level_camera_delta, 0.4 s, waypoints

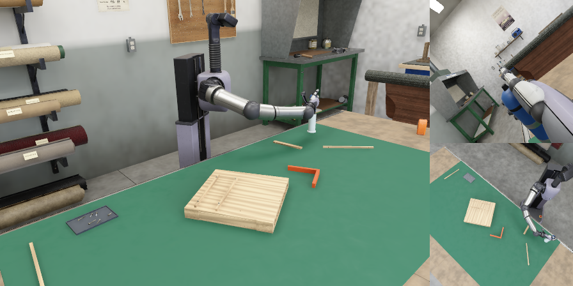R 492 464 1819, -24 -8 97, 97 -4 24, 0, tips 56 80 67, 19 52 80, 4 46 79, -10 49 78. Base. Camera 654, -2 37 93, 100 4 0

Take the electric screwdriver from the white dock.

R500492498499501501500t498501500i500498498m500499497r500499498 B500500500
